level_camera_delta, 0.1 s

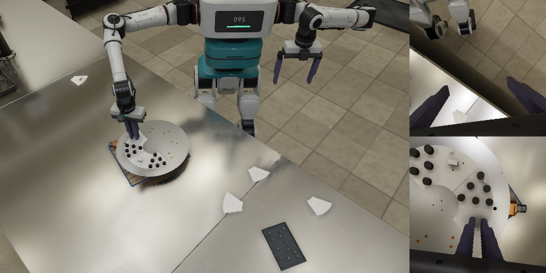R -290 968 835, 0 100 0, -98 0 20, 13. L 364 745 947, 0 100 0, 100 0 5, 128. Base. Camera 1025, 1 76 65, 100 -1 0

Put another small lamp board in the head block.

R500492500500500500499 L500500500 B500500500
